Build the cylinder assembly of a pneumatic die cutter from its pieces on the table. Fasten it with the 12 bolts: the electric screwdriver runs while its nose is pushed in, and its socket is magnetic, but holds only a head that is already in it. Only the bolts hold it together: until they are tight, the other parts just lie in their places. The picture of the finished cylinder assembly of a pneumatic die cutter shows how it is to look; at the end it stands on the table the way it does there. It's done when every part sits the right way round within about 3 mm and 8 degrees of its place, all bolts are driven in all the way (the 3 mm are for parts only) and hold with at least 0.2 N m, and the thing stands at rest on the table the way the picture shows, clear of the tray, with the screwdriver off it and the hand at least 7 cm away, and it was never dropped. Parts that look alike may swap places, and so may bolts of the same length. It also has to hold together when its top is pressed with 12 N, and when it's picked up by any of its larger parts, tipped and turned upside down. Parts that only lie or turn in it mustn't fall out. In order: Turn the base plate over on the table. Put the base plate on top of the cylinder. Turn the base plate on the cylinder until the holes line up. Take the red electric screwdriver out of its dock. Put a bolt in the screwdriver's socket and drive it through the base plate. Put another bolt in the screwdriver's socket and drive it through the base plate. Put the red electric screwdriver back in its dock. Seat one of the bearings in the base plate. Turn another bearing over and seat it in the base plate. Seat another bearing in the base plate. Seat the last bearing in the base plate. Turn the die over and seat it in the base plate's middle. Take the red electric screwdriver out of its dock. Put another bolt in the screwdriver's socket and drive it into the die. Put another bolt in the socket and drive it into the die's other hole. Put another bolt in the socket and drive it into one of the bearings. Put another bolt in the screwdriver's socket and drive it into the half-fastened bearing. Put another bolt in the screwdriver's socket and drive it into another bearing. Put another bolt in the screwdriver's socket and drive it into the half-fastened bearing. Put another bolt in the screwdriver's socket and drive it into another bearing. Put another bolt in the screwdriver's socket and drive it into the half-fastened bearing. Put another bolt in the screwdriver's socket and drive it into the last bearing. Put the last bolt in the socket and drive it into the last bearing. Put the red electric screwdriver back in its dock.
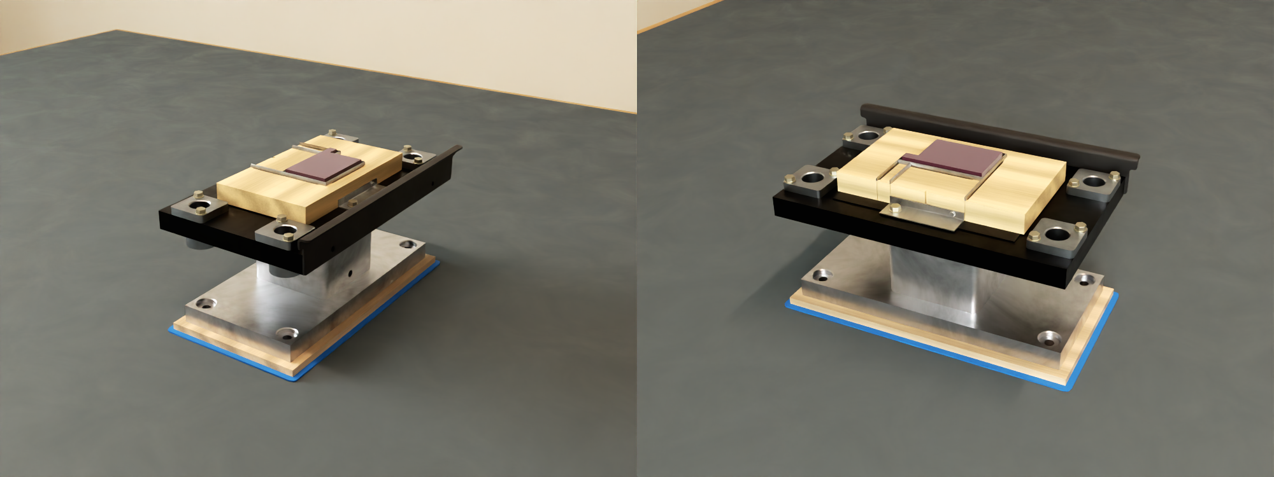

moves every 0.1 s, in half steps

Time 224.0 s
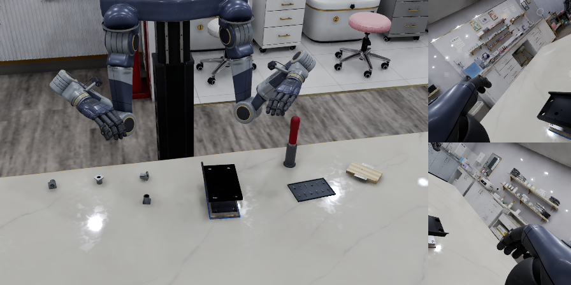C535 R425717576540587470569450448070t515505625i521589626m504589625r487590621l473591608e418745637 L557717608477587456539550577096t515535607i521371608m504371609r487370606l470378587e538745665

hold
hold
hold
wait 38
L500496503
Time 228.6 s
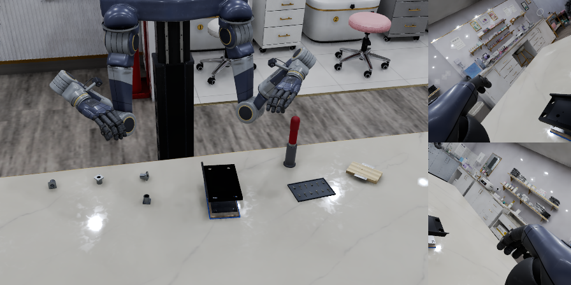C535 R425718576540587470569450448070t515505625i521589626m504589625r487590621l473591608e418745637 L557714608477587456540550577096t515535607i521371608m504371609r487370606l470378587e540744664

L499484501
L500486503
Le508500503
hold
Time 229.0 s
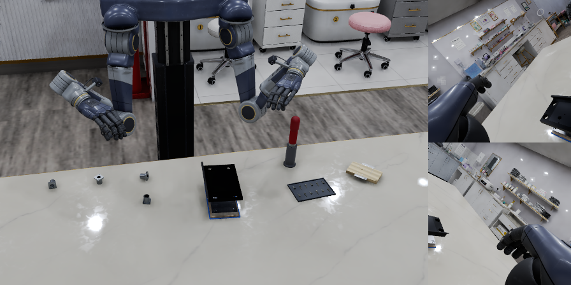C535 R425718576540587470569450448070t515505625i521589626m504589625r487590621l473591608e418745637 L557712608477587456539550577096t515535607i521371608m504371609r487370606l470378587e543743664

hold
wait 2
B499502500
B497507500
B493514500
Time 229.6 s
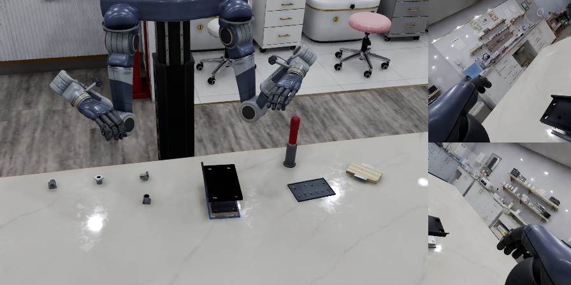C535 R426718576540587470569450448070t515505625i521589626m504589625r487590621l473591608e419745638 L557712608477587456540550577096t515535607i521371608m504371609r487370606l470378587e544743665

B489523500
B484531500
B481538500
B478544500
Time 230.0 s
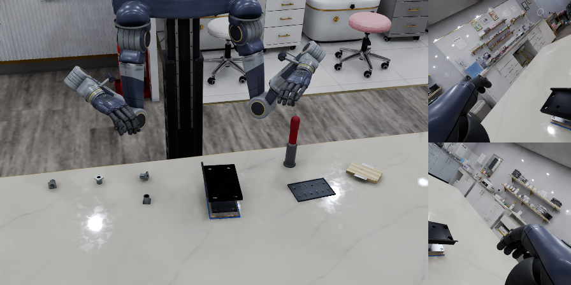C535 R437718586540587470569450448070t515505625i521589626m504589625r487590621l473591608e430745647 L568712618477587456539550577096t515535607i521371608m504371609r487370606l470378587e555743674

B476550500
B473554500
B472558500
B471560500
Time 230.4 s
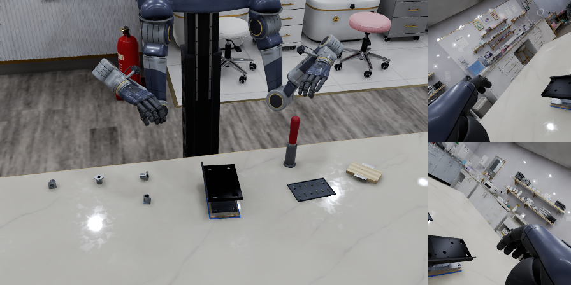C535 R457718602540587470569450448070t515505625i521589626m504589625r487590621l473591608e450745663 L588712634477587456539550577096t515535607i521371608m504371609r487370606l470378587e575743691

B470562500
B469562500
B470561500
B471559500
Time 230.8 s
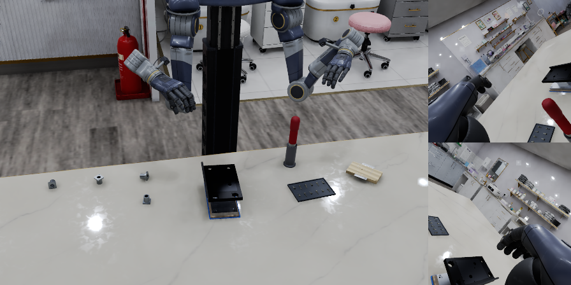C535 R481717621540587470569450448070t515505625i521589626m504589625r487590621l473591608e474745682 L612712653477587456539550577096t515535607i521371608m504371609r487370606l470378587e598743710

B472556500
B474552500
B477547500
B480541500
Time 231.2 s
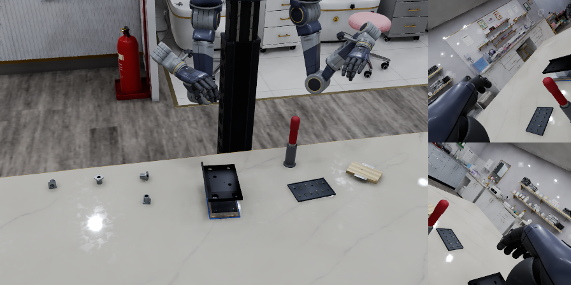C535 R501717638540587470569450448070t515505625i521589626m504589625r487590621l473591608e493745699 L632712670477587455539550577096t515535607i521371608m504371609r487370606l470378587e618743726

B483534500
B487527500
B491519500
B495510500
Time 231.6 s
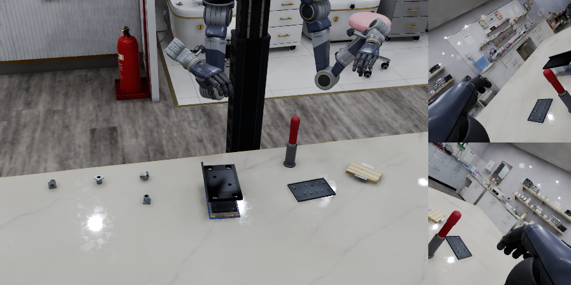C535 R512717647540587470569450448070t515505625i521589626m504589625r487590621l473591608e504745707 L643712678477587455539550577096t515535607i521371608m504371609r487370606l470378587e629743735

hold
hold
hold
hold
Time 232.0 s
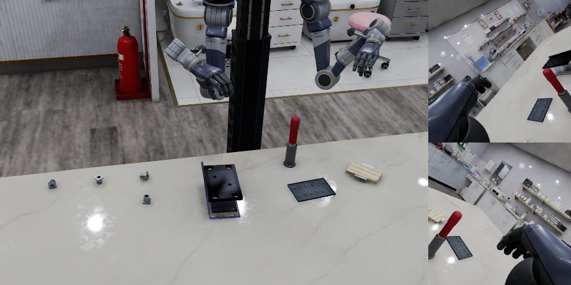C535 R512718646540587470569450448070t515505625i521589626m504589625r487590621l473591608e505745708 L643712678477587456540550577096t515535607i521371608m504371609r487370606l470378587e629743735

hold
hold
hold
hold
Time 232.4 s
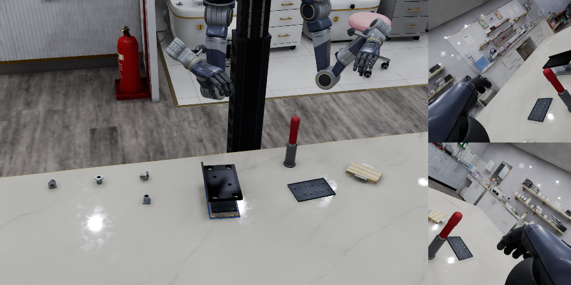C535 R512718647540587470569450448070t515505625i521589626m504589625r487590621l473591608e505745708 L643712679477587456539550577096t515535607i521371608m504371609r487370606l470378587e629743735

hold
hold
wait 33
R501500501501500499500t500493500i500507500m500507500r500507501l500506498
R506504500504500496500t500485499i500514500m500515500r500515501l499512495
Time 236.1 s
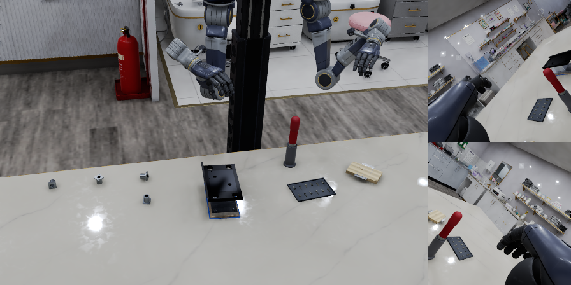C535 R512718647540587470569450447073t515503625i521591626m504591625r487592621l473593608e505745708 L643712679477587456539550577096t515535607i521371608m504371609r487370606l470378587e629743735

R514508497510500490500t500485498m500515500r500512500l499512495e496504510
R524516493517500483500i500508499r500509499
R534524489527500476500t500496499i500504499
R545530483533500470500l500502499
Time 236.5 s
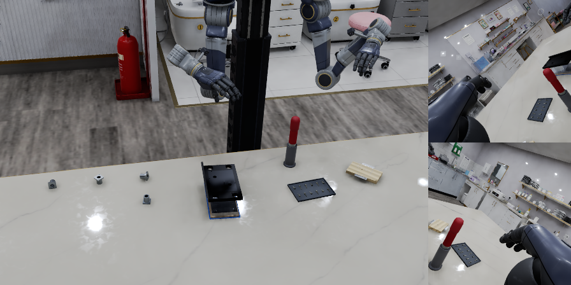C535 R518721645551584482563449441096t515488623i521605625m504606625r487606621l472603603e505746710 L643712679477587456539550577096t515535607i521371608m504371609r487370606l470378587e630743735

R551536480537500466500r500501500
R552538482537500463500
R554538480537500463500
R554540475541500462500
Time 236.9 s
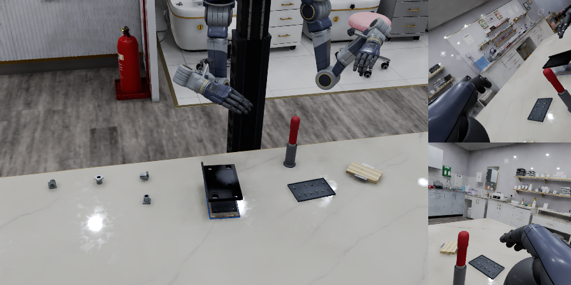C535 R530729641572570504550453427096t515488623i521606624m504606625r487607621l472604602e508747714 L643712678477587456539550577096t515535607i521371608m504371609r487370606l470378587e630743735

R554540472541500462500
R554538477540502463500
R554536480538502465500
R552536482537500463500
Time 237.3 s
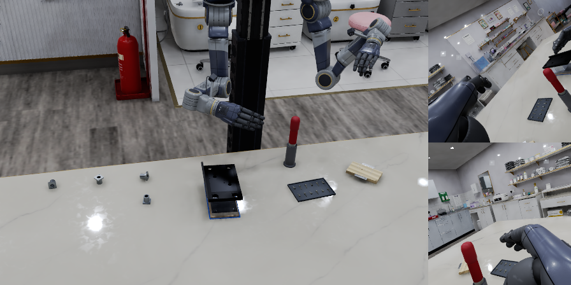C535 R543736636588542522538466414096t515488623i521606624m504606625r487607621l472604602e510747716 L643712678477587456539550577096t515535607i521371608m504371609r487370606l470378587e630743735

R554536483537500463500
R555538482538502465500
R555538482537502466500
R548534483533500470500
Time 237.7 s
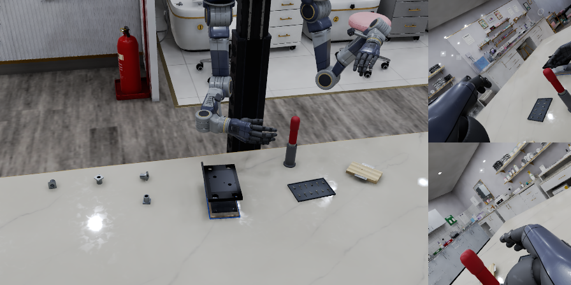C535 R555744632595509529531482407096t515488623i521606624m504606625r487607621l472604602e512747717 L643712679477587456539550577096t515535607i521371608m504371609r487370606l470378587e630743735

R538526487526500477500
R527518493517502483500
R516510499510502490500
R506504500
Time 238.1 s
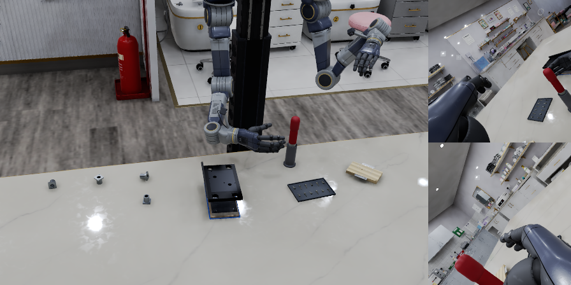C535 R562748630595492529529492405096t515488623i521606624m504606625r487607621l472604602e514747716 L643712678477587456539550577096t515535607i521371608m504371609r487370606l470378587e630743735

R500500503501500499500
hold
hold
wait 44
R501498501
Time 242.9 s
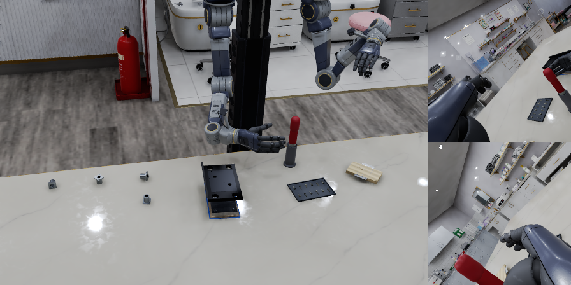C535 R562748630595491529529492404096t515488623i521606624m504606625r487607621l472604602e514747716 L643712679477587456539550577096t515535607i521371608m504371609r487370606l470378587e630743735

R507496504
R517496509499500501500
R531496514
R541496518
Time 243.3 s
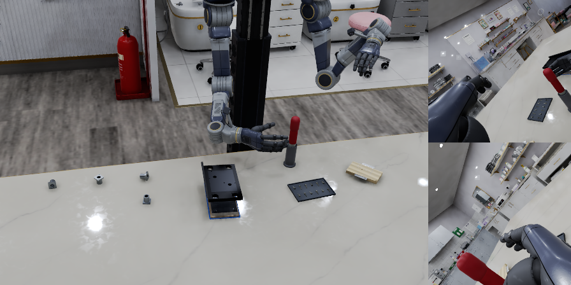C535 R566747631595492529529492405096t515488623i521606624m504606625r487607621l472604602e514748718 L643712678477587456539550577096t515535607i521371608m504371609r487370606l470378587e630743735

R551496520501500501500
R555498519500500503500
R554496517
R549494518
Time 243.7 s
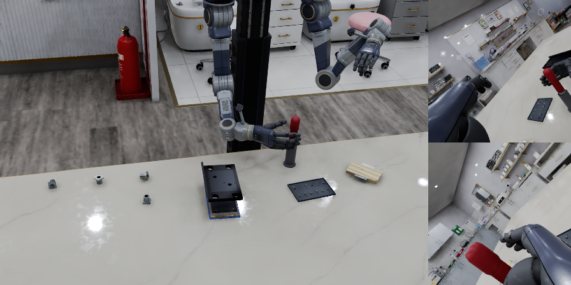C535 R578747635595493530529492405096t515488623i521606624m504606625r487607621l472604602e515748722 L643712679477587456539550577096t515535607i521371608m504371609r487370606l470378587e630743735

R547492518
R547492518
R542494517
R534496514
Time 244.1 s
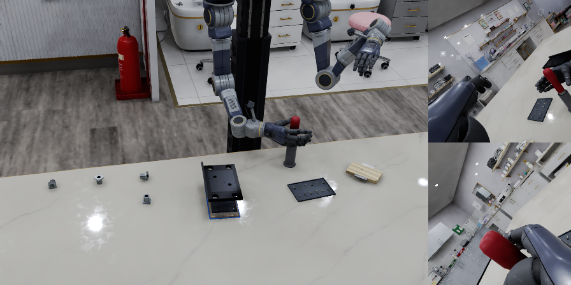C535 R588746639595493530529492405096t515488623i521606624m504606625r487607621l472604602e515749724 L643712679477587456539550577096t515535607i521371608m504371609r487370606l470378587e630743735

R524498510
R517498506
R510498504
R506496503
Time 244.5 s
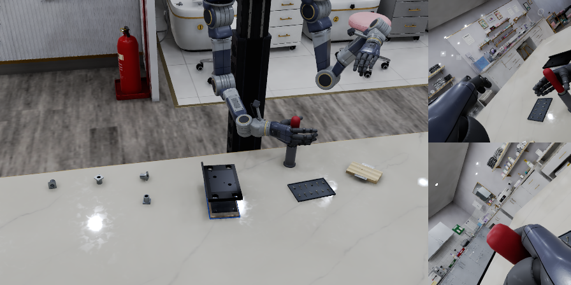C535 R592745640595493529529492405096t515488623i521606624m504606625r487607621l472604602e515749724 L643712679477587456539550577096t515535607i521371608m504371609r487370606l470378587e630743735

hold
hold
hold
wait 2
Rt501501500i500496501
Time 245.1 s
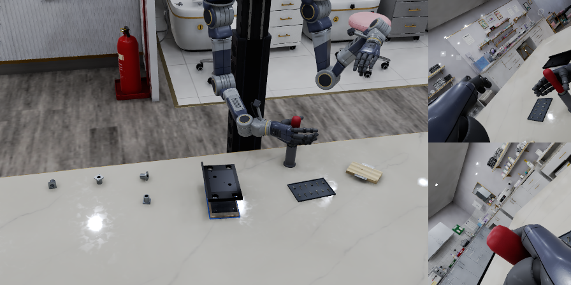C535 R593745640595493529529492405096t515488623i521606624m504606625r487607621l472604602e515749724 L643712679477587456539550577096t515535607i521371608m504371609r487370606l470378587e630743735

Rt505515504i500471502m500488501r500494501l500499500
Rt512538502i500440483m501452486r501466499l502484506
Rt516560490i499440453m501438460r502433471l505451501
Rt512560478i498470440m501453441r503440445l507434474
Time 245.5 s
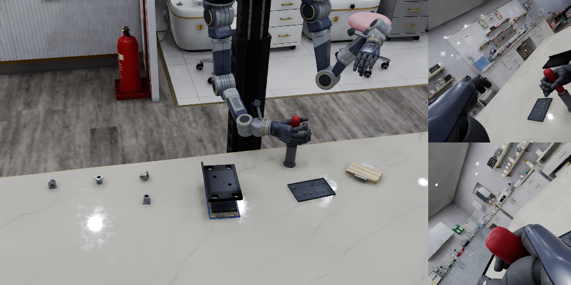C535 R593745640595493529529492405000t530536622i520539593m505548599r489551607l475569608e515749724 L643712679477587456539550577096t515535607i521371608m504371609r487370606l470378587e630743735

Rt507535481i500496458r502470442l504453450
Rt503517487i501505482m500497481r500495469l501483454
Rt500508493i501506489r500501491l499502472
Rt501507494i501507488m500501493r500502492l500505484
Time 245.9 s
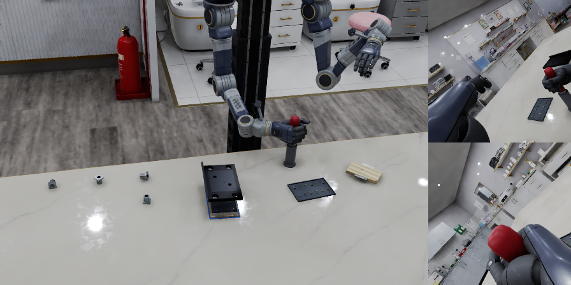C535 R594745640595493530530491405000t534559607i520537574m505538572r490534567l477535566e516748723 L644712678477587456539550577096t515535607i521371608m504371609r487370606l470378587e630743735

Rt500503497i501508487m500501492r500503491l499507482
Rt502503498i501509487m500502491r500503491l500507482
R492502503503502503500t500504497i501510486m500503491r500505491
R493500501t500505497i501511486m500504491r500505490l501509485
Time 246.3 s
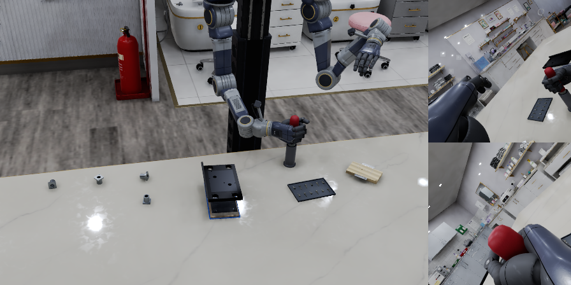C535 R594745640595492531530491405000t535560605i520535572m505536570r490533565l477533563e516748723 L644712679477587456539550577096t515535607i521371608m504371609r487370606l470378587e630743735

R493498501t499506496m500505490r500506490l501509483
R496492501503504503500t499507496r500507490l501509484
R497484503t499508496i501512486m500506490r500508490l501509483
R499472504501502501500m501507490r500509489
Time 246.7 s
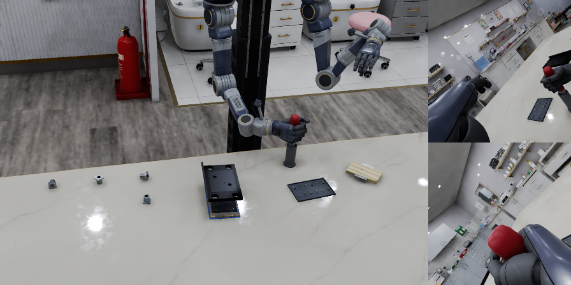C535 R594743640595491530529492405000t535561604i520535571m505536569r491532564l478533562e516748723 L643712678477587456539550577096t515535607i521371608m504371609r487370606l470378587e630743735

R503462503501502501500t500504498m501508489
R503450503i501512486l501509483
R501438504r499509490
R499434501t499504498
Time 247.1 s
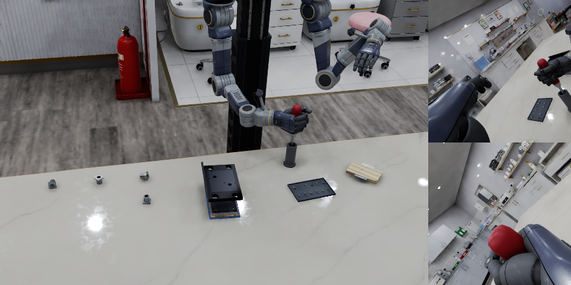C535 R594731640595491529529493405000t535561604i520535571m506535569r491532564l478532562e515748724 L643712678477587456539550577096t515535607i521371608m504371609r487370606l470378587e630743735

R499432499t499505497m500508490l501509483
R499430499l501509482
R499430499t499506497
R499432499t499504498
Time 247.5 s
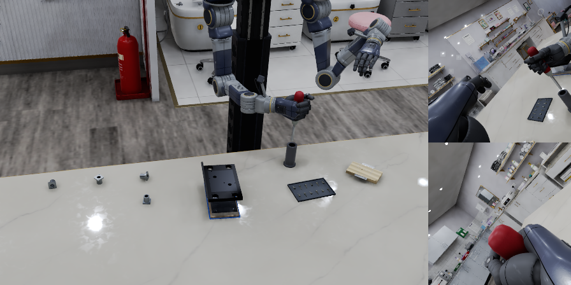C535 R595717639595491529529493404000t535562604i520535571m506535568r491532563l479532561e516748721 L643712678477587456539550577096t515535607i521371608m504371609r487370606l470378587e630743735

R497436500499500501500t499503498
R497452503
R497466503
R500482503t499503499
